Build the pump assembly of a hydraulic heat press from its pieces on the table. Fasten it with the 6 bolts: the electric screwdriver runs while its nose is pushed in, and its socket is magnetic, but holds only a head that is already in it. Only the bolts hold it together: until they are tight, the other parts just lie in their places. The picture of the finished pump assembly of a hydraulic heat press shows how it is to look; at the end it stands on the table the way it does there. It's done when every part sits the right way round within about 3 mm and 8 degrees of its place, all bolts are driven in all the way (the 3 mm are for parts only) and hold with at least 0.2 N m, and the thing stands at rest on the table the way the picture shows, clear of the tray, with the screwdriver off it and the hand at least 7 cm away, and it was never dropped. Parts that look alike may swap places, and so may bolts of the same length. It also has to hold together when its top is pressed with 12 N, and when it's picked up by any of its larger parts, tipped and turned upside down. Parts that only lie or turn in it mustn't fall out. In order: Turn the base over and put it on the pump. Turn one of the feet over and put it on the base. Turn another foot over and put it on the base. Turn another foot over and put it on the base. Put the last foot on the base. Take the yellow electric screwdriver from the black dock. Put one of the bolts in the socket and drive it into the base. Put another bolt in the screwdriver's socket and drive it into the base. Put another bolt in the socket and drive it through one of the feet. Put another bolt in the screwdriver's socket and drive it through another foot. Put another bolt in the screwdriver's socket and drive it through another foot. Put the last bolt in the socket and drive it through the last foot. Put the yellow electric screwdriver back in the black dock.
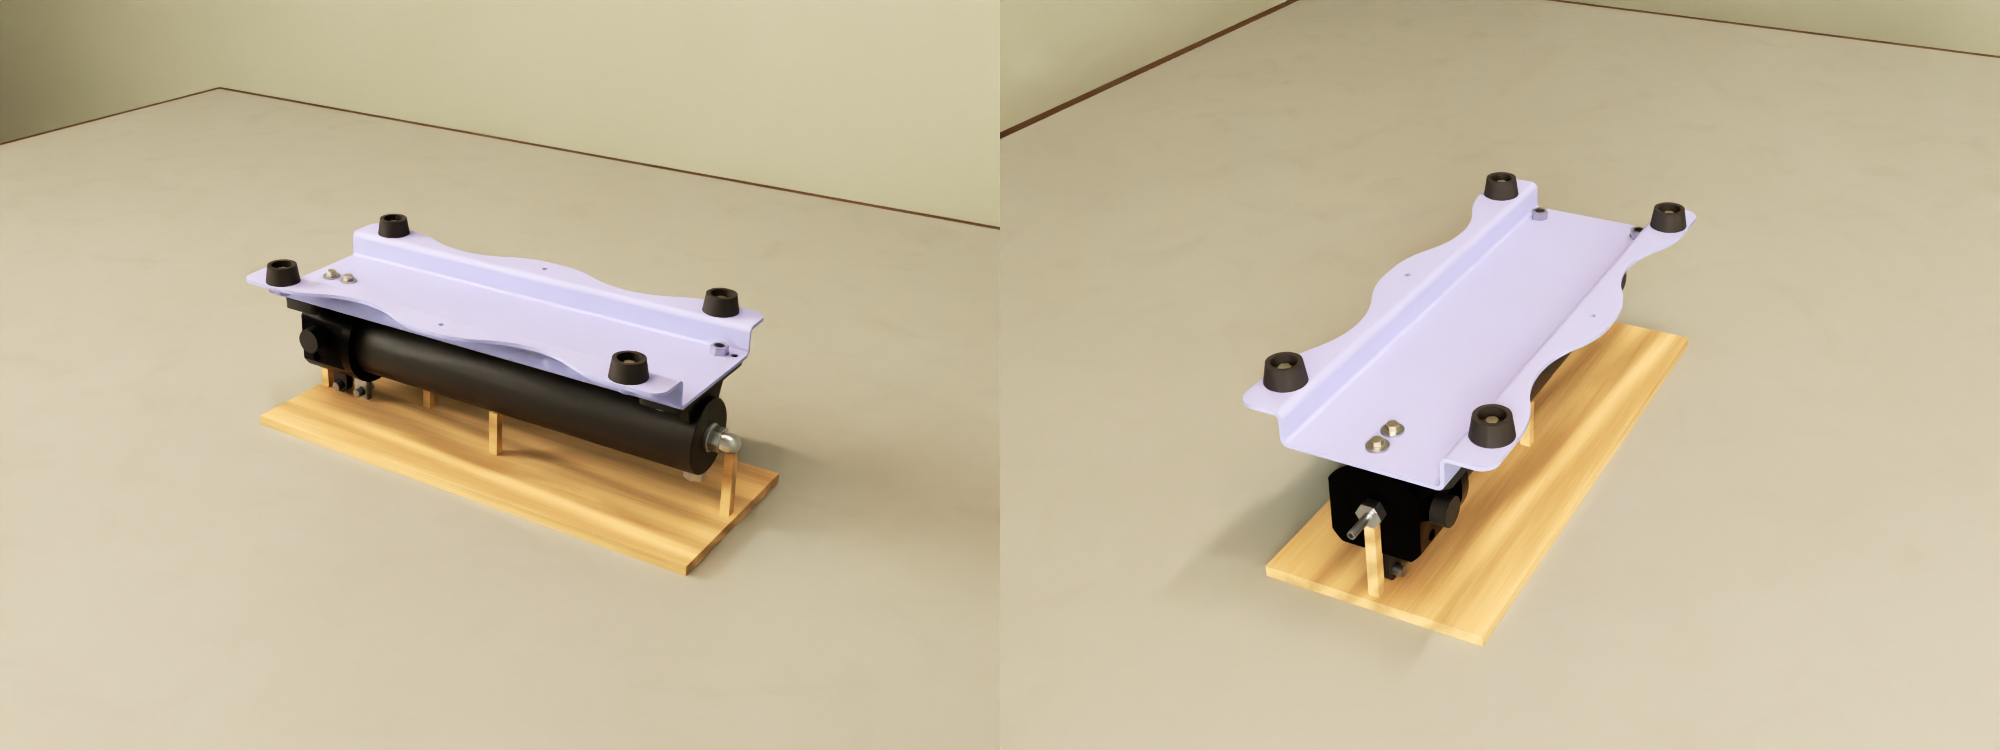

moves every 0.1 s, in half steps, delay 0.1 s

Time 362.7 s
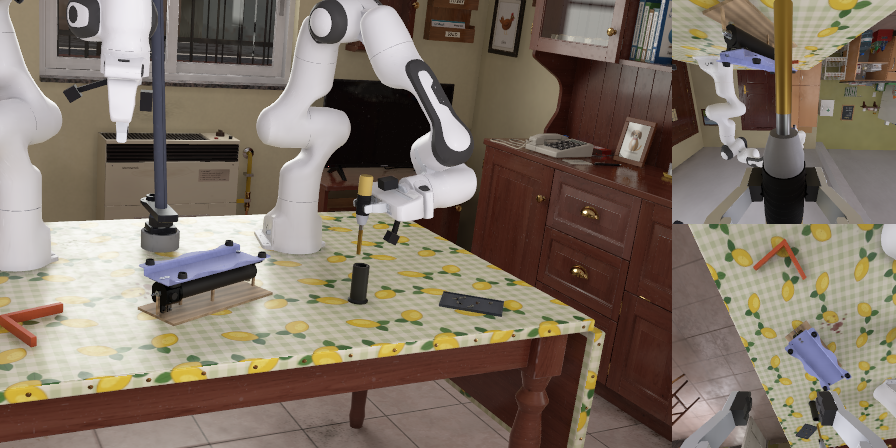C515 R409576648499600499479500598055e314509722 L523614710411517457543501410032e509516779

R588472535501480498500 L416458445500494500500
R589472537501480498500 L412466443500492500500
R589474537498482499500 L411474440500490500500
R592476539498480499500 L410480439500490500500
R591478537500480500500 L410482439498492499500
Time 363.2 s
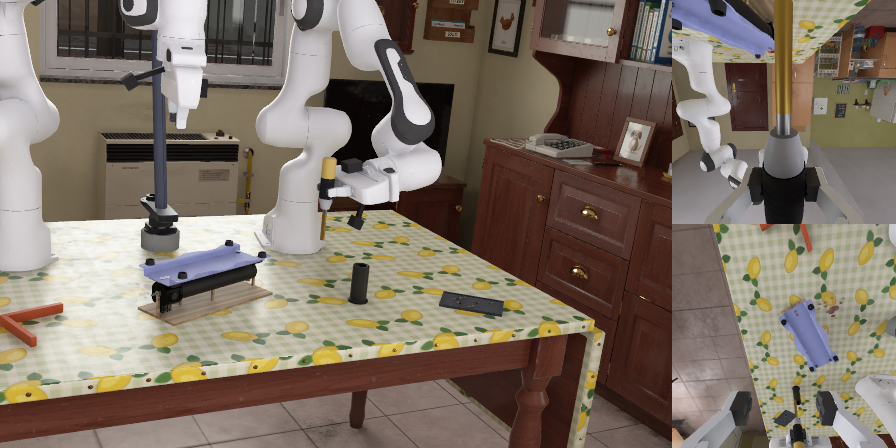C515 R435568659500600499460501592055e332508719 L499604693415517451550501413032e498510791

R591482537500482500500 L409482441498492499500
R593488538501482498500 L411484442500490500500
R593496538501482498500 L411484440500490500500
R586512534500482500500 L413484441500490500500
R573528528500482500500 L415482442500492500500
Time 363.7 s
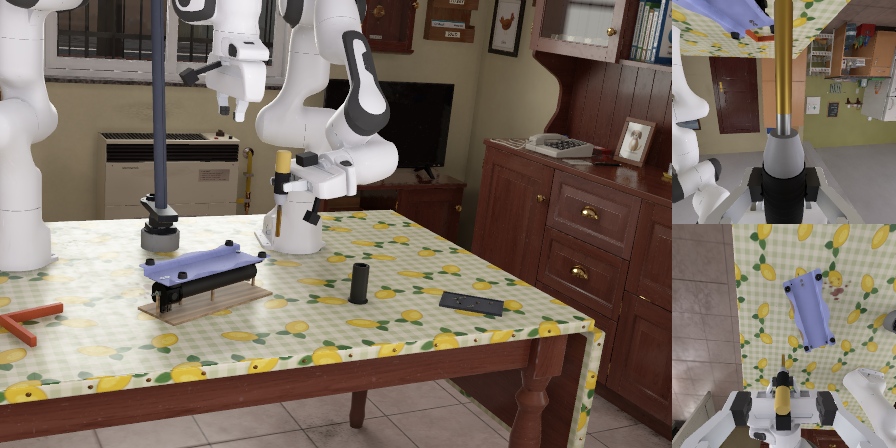C515 R460566669499600500445500583055e350512718 L475599678418517445556501417032e492510790

R547538517499488497500 L430482452498492499500
R521538506499496497500 L449484463498494499500
R504524500 L472490479
R500512500
hold
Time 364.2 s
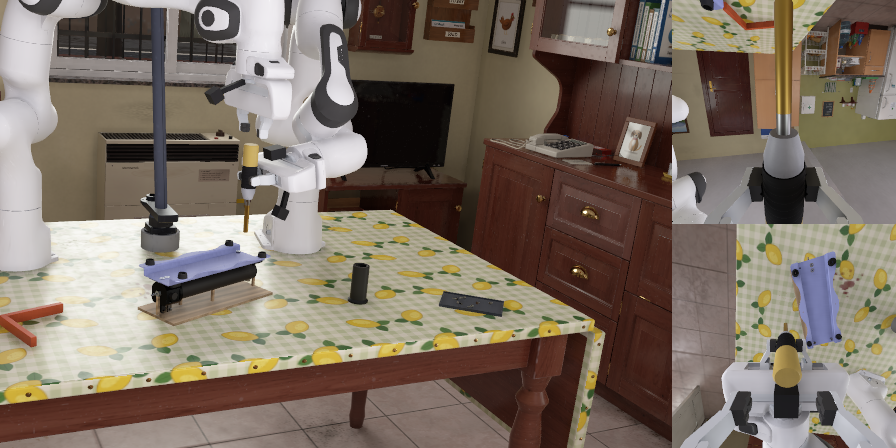C515 R466574671500600499440500580055e356514718 L463596670421517442559500419032e489510788

hold
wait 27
R500502500
R497516501
R496534503
R499552502
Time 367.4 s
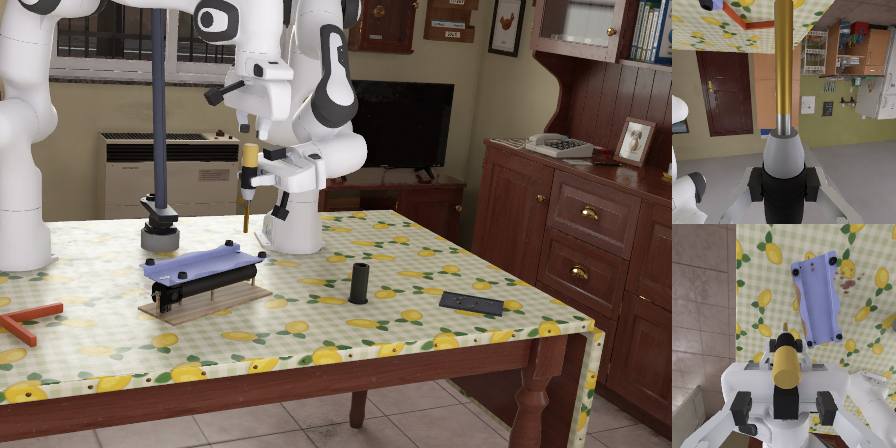C515 R466575671500600499441501580055e355514718 L463596670421517442559500419032e489510788

R500560500500500500494
R500552500
R500534500500500500491
R500520500
R498514499
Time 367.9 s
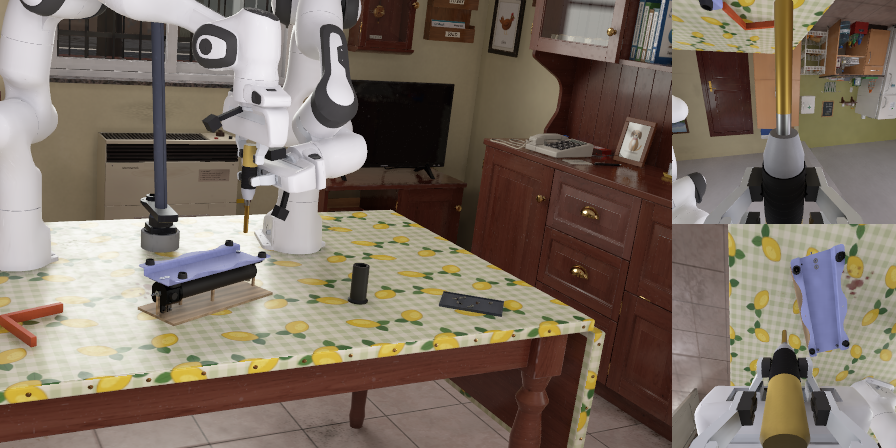C515 R466587671500600499440500580046e357514718 L463596670421517442559500419032e489510788

hold
hold
hold
R500500500500500500460
R500500500500500500460
R500500500500500500460
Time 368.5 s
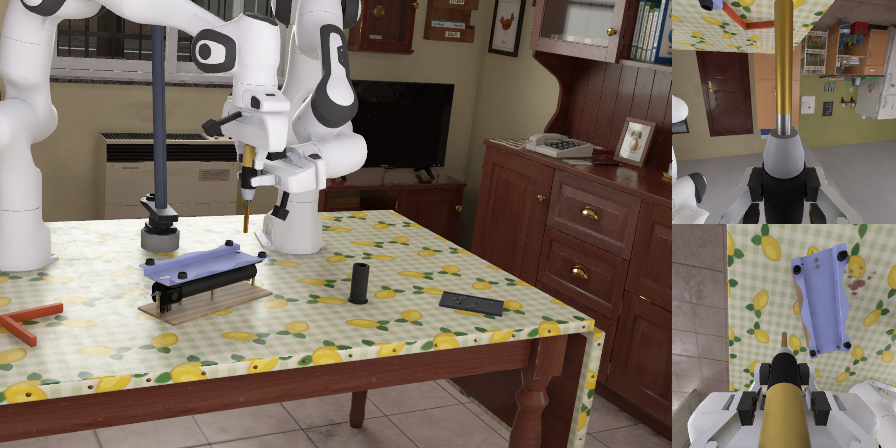C515 R466589671500600499440500580046e357514717 L463596670421517442559500419032e489510788

R500500500500500500461
L500500500
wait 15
L500500500500500500525
hold
hold
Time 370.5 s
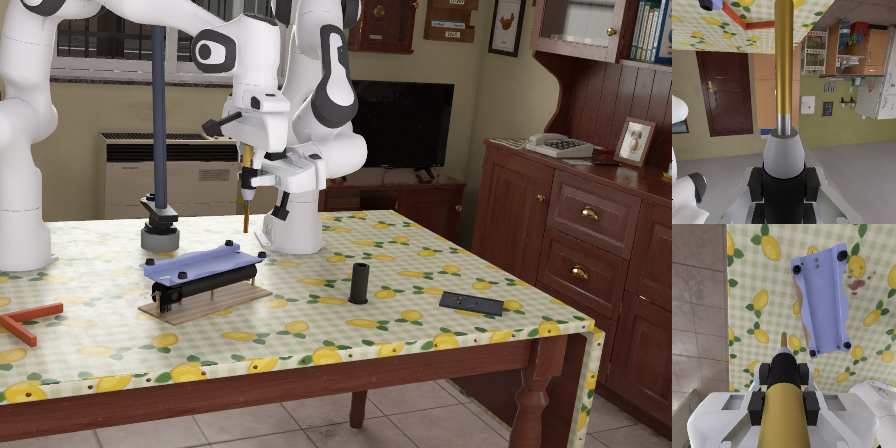C515 R466589671500600499440500580031e357514717 L463597670421517442559500419032e489510788

hold
hold
hold
L503500504
L518500513
L533500523
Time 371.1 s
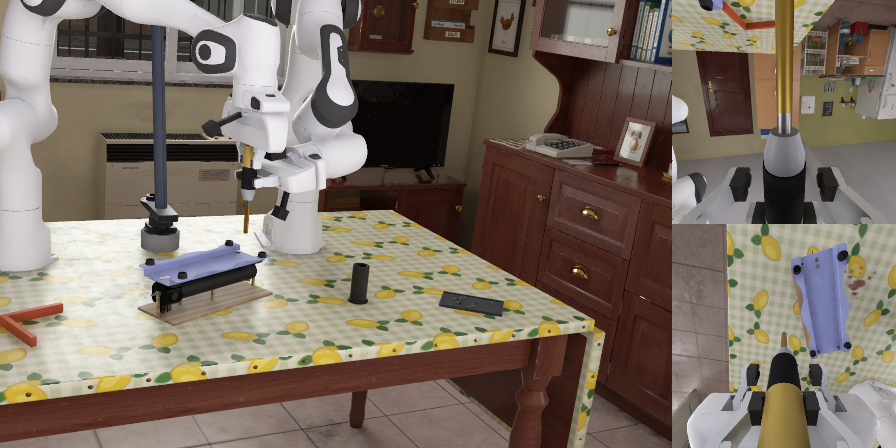C515 R466590671500600499440500580031e357514717 L464596670421517442559500419057e490510789

L540500527
L543502530502500496496
L555510534507500490500
L569518537512500486491
L581528538517500479500
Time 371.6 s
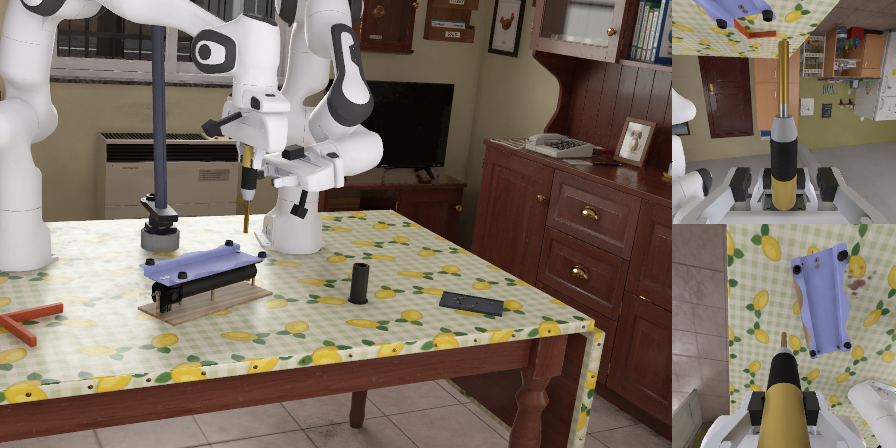C515 R466589671500600499440500580031e357514717 L475597677422520442560500420053e491509794

L593534538519500476494
L596538537520500474500
L597542535520500474495
L593544533520500474500
L593548533520500474494
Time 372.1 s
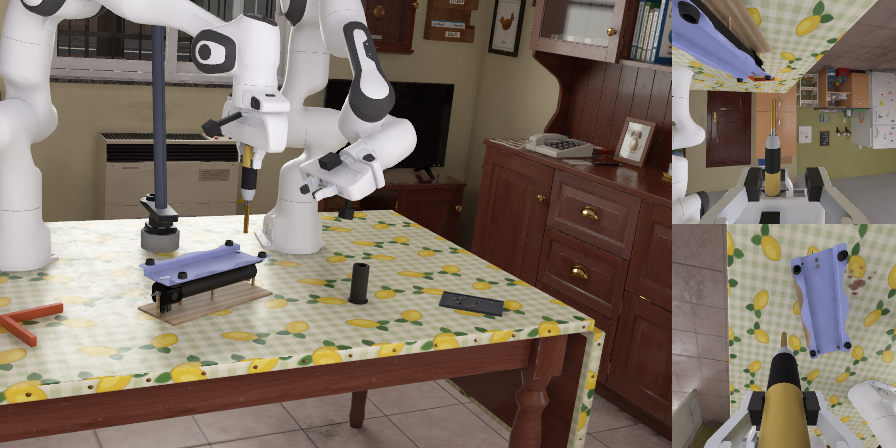C515 R466590671500600499440500580031e357514717 L498606687428545447560500420037e494509798

L596550532520502474500
L598550531521500472495
L597550530519500471500
L593548529518500473494
L594550531520498474500
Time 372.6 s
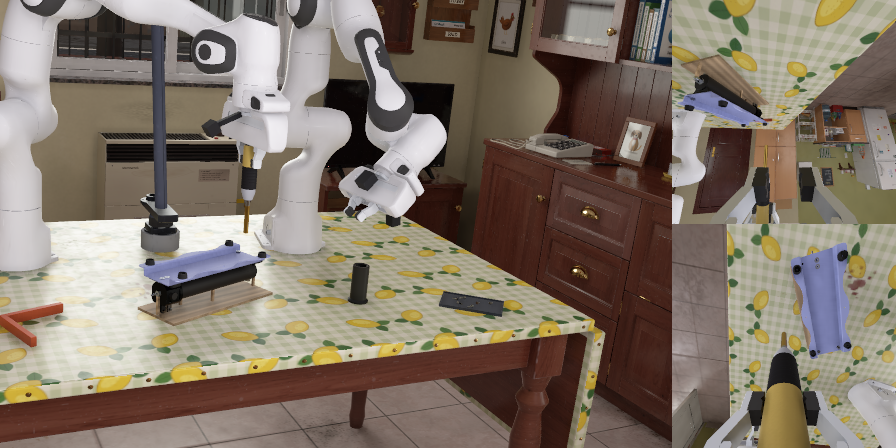C515 R466589671500600499440501580031e357514717 L526620697443571458559500419020e498510791

L594548531520498474495
L595548534521500472500
L595546534521500472495
L597546530518500473500
L598546529518500473500e517520453
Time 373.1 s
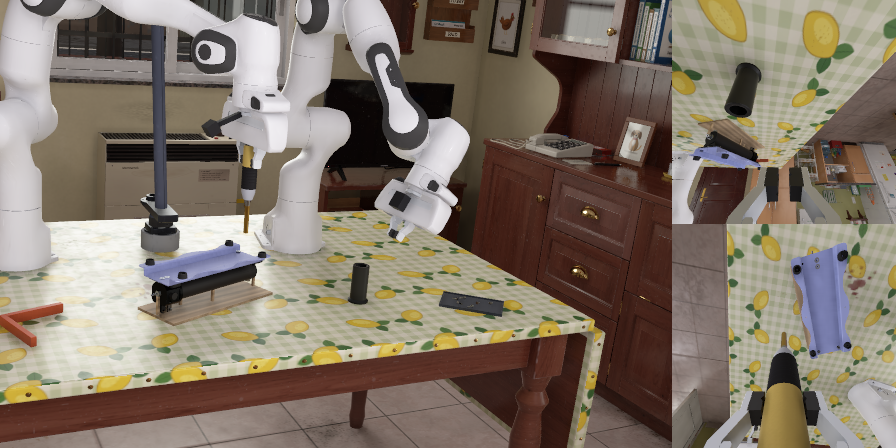C515 R466590671500600499440501580031e357514717 L548631705460587471559500420009e503513785

L595548529521500472500
L593546529521500472500
L593548533518498473500
L593548533518498473500
L593546533518500473500
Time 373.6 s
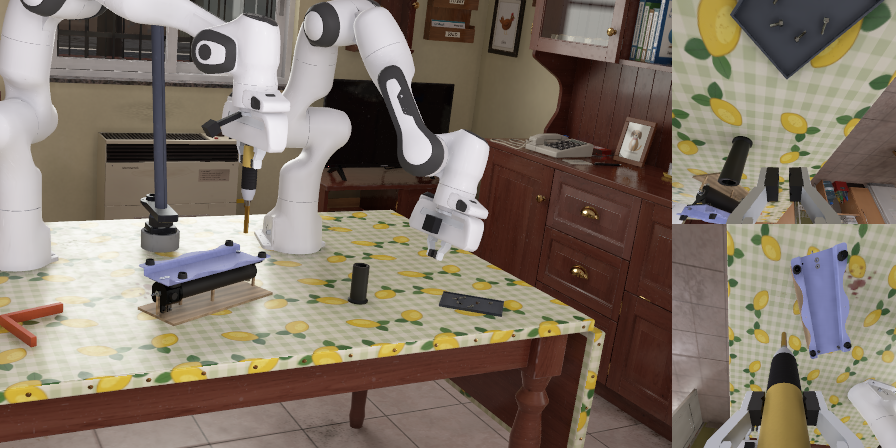C515 R466590671500600499440501580031e357514717 L573643713481597486559500420009e508519772

L585540527517500475500
L567530522514500480500
L542520514509500487500e504522470
L521508506
L506502501502500496500
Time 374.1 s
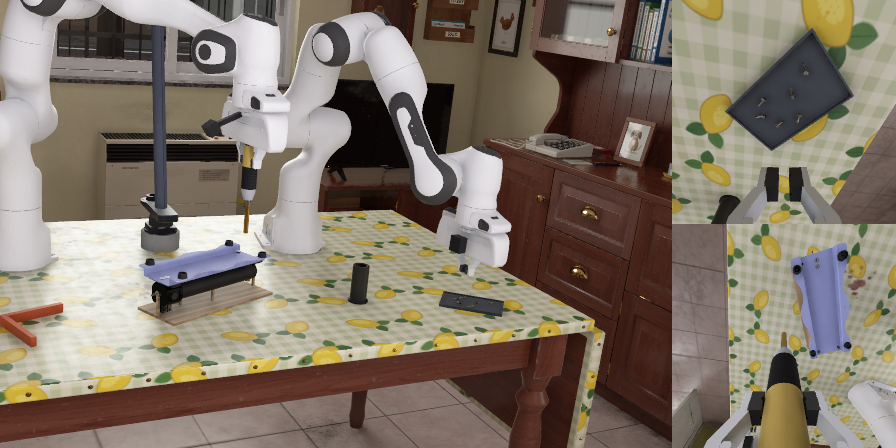C515 R466590671500600499440501580031e357514717 L592652720498600499560500420009e513527762

hold
hold
hold
hold
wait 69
L499502502500506500500
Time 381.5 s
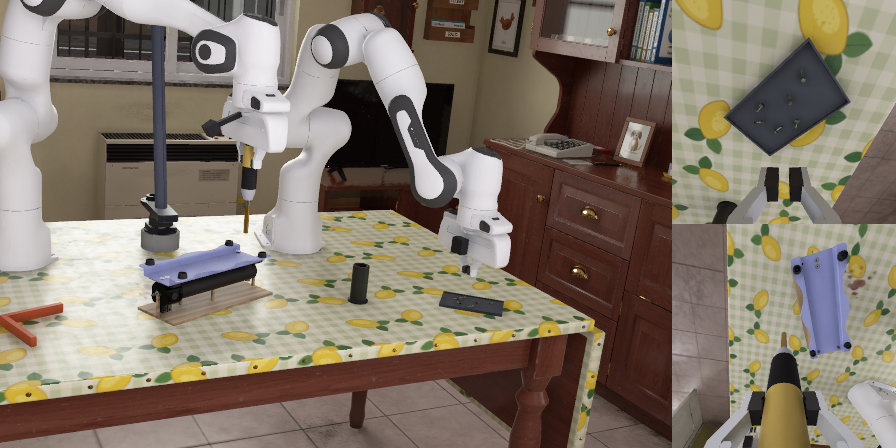C515 R466590671500600499440500580031e357514717 L593653720500600500560500420009e513527761

L498506504500516500500
L496510509500530500500
L492512512500544500500
L491514513501552503500
L490514515501556503500
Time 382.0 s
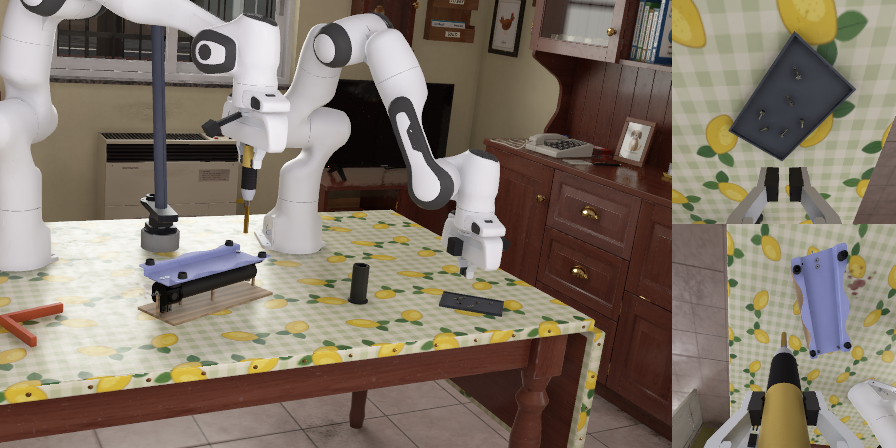C515 R466590671500600499440500580031e357514717 L592655722500600500537500407009e514527762

L489516517501556503500
L489514517499556502500
L492516516499556502500
L492516516501554503500e509502504
L490518515501554503500
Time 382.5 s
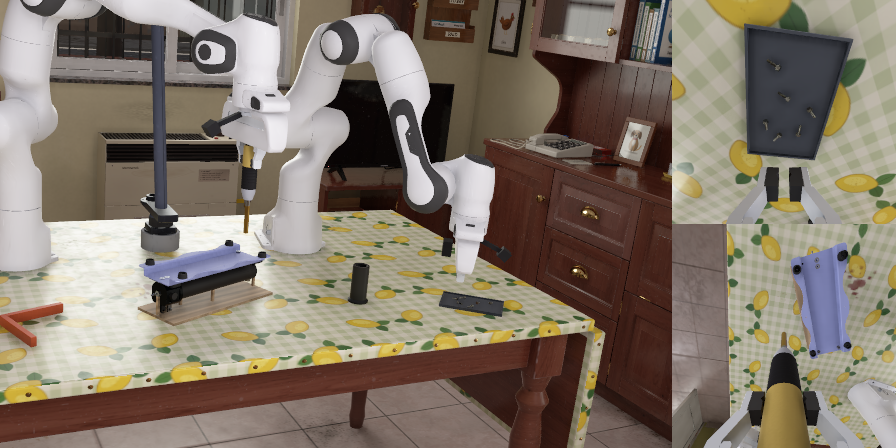C515 R466590671500600499440500580031e357514717 L589659727498600502479501402009e518527765

L491518513499556502500
L492518512499554502500
L494518508500550504500
L499520506501538503500
L501528503499520502500
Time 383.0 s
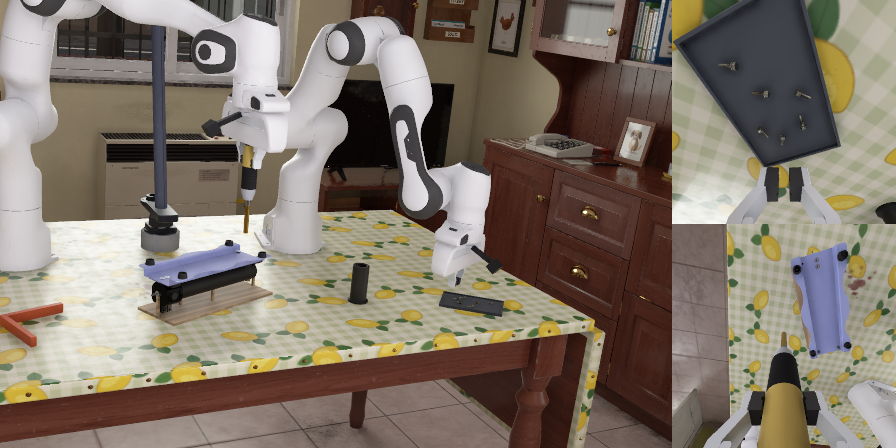C515 R466590671500600499440501580031e357514717 L588664729496600503437500423009e522528767

L500528500
L501514503500500500500
L500502500
hold
hold
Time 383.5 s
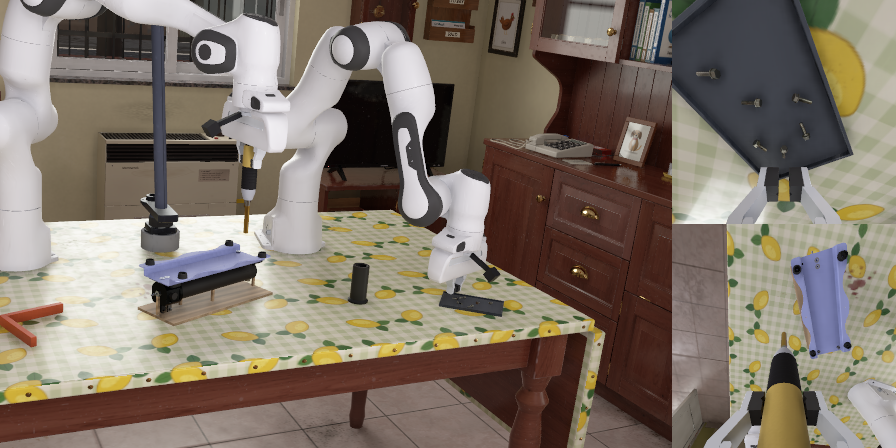C515 R466590671500600499440500580031e357514717 L588668730496600503435499424009e524530766

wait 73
L500504500
L500512500500502500500
L500518500500504500500
L499516502
L499510502e512506504
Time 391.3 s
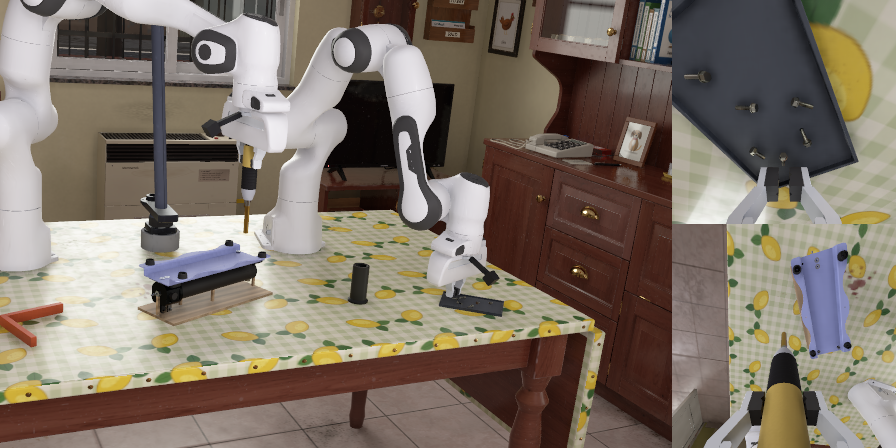C515 R466590671500600499440501580031e357514717 L588670729496600503433499426009e525531765

L500506500
L501506498
hold
hold
L500502500500500500497
L500502500
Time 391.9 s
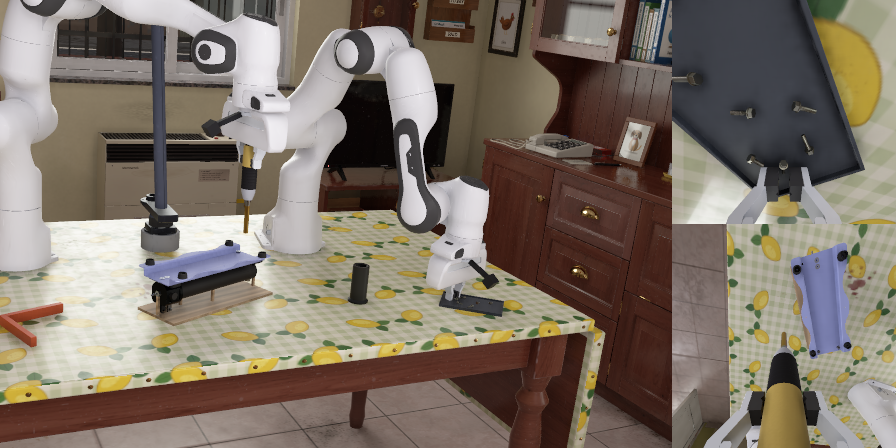C515 R466590671500600499440500580031e357514717 L588672730496600503433499426009e527532765

hold
L500502500500500500497
hold
hold
L500500500500500500504
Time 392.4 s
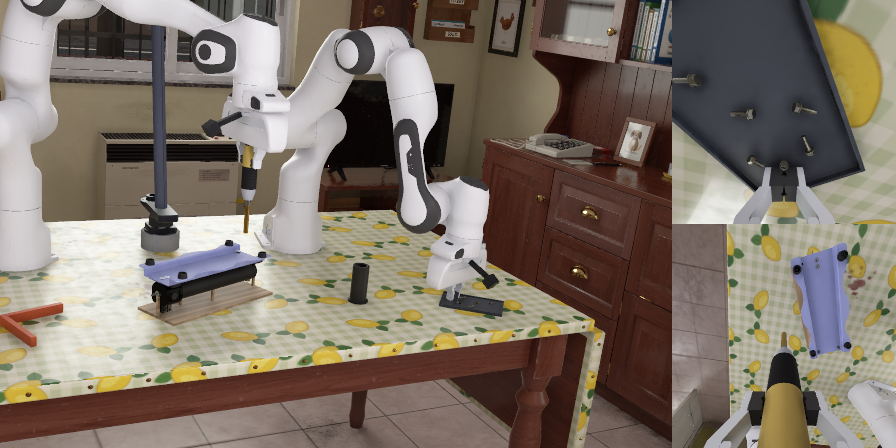C515 R466590671500600499440500580031e357514717 L588672729496600503433500426002e527532765

hold
hold
hold
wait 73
L500498500
L497486501499498502500
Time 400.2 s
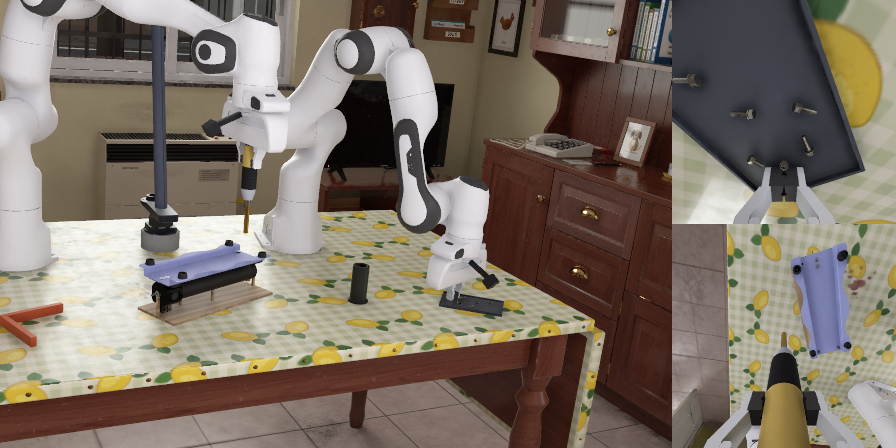C515 R466590671500600499440500580031e357514717 L588672729496600503433500426002e527532765

L495474502499492502500
L487470507496476507500
L475476514496462513500
L470478521496452516500
L464478518497448519500
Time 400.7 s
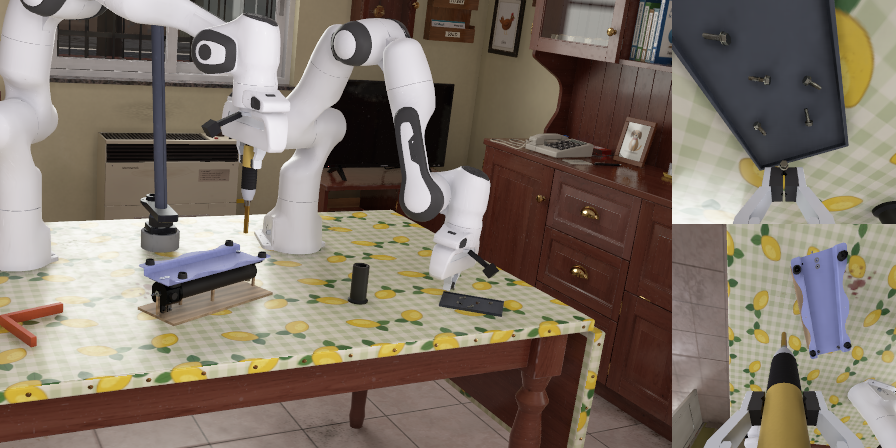C515 R466590671500600499440500580031e357514717 L584666732490599498451494413002e525528769

L463480515499446520500
L462480513501446521500
L461482512503448521500
L462482510503448521500
L461484507504448522500
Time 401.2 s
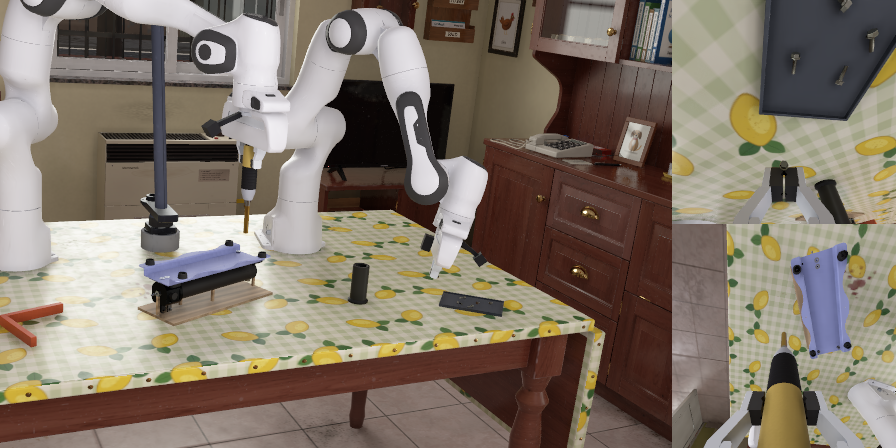C515 R466590671500600499440500580031e357514717 L574661736475596490500490401002e521522775

L459484506506450523500
L457486505507450526500
L457486505508450524500
L456486503510452525500
L455484500512452526500
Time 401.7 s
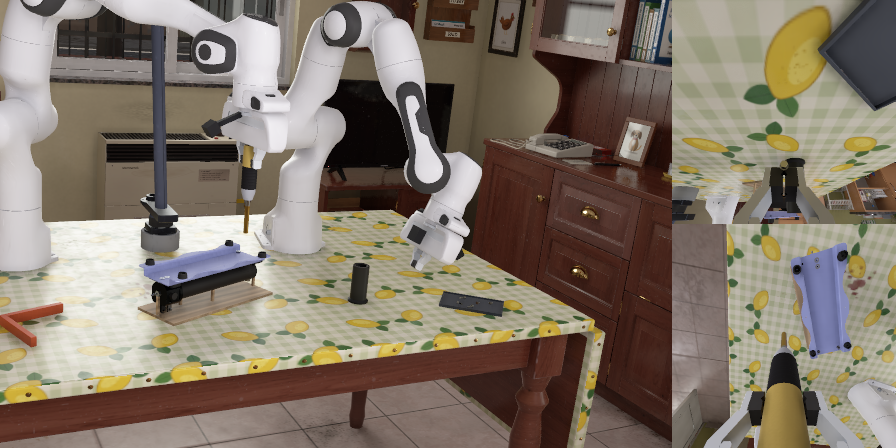C515 R466590671500600499440500580031e357514717 L562657737462591481548501412002e517519780

L455484500513452527500
L458484499513454527500
L457486496515456528500
L457488496517456529500
L458490495519456530500
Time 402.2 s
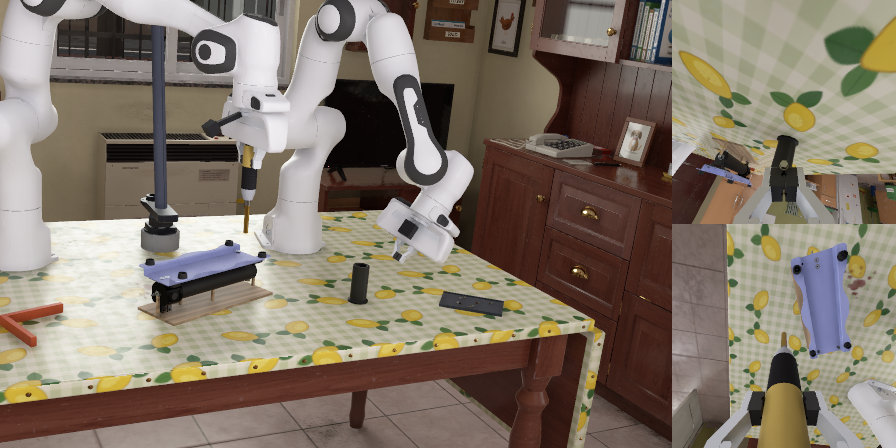C515 R466590671500600499440500580031e357514717 L550653737451583473577528443002e513516784

L459488493519456530500
L457488492521458530500
L457490492522460531500
L457488492521460533500
R501498503 L456486489524460532500
